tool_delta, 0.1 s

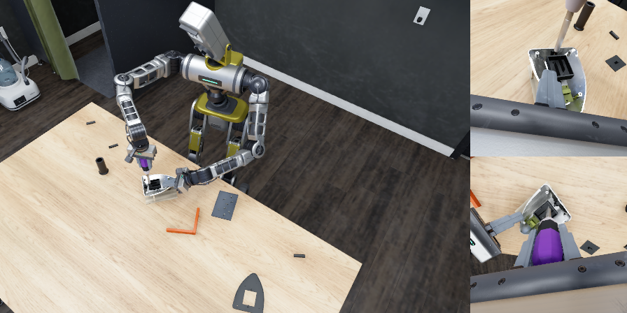R -328 1235 972, 1 100 0, -98 1 17, 32. L -250 1349 954, -87 49 8, 9 0 100, 0. Base. Camera 2222, 4 76 64, 100 -5 0

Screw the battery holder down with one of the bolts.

R499500500500500500490 L500500500500500500503 B500500500
